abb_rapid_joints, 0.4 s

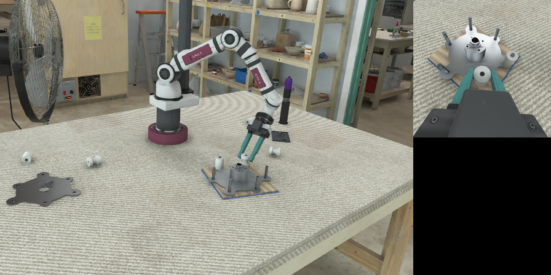R joints -30 52 95 -71 71 123, 418 55 820, 18 -68 -71, -97 -26 0, 35. Camera 1332 -920 1419, -70 60 -37, 63 77 6
MoveAbsJ [-30.5,52.1,94.6,-70.9,71.4,122.9], vmax, fine, tool0;
g_MoveTo 35.1;

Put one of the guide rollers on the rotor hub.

MoveAbsJ [-30.5,53.4,94.3,-71.1,70.6,124.1], vmax, fine, tool0;
g_MoveTo 26.3;
